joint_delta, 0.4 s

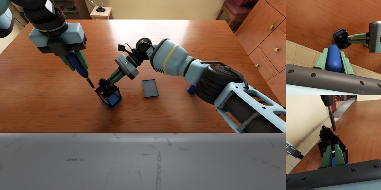R joints 94 -1 -80 48 -46 75 -92, 488 143 887, -52 75 -41, 82 58 1, 9. L joints 125 48 -86 113 100 -98 76, 454 214 1020, -1 0 -100, 17 -99 -1, 31. Torso joints 410. Base. Head 0 60. Camera 178 0 1299, 50 0 -87, 0 -100 0

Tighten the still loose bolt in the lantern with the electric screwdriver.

R500500500500500500500501 L497500499498496501496469 B500500500 E499499
